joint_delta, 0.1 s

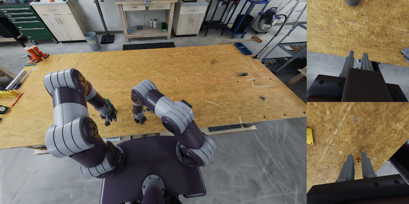R joints -42 51 26 91 -1 12 -91, 345 63 35, 0 0 -100, -73 -69 0, 22. L joints 14 18 44 105 -1 12 -13, 348 265 126, -1 0 -100, 0 -100 0, 22. Torso joints 750. Base. Camera 12 -5 853, 54 -6 -84, -10 -99 0

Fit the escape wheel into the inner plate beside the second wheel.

R500507502495499495501500 L500500500500501500499500 B500500500
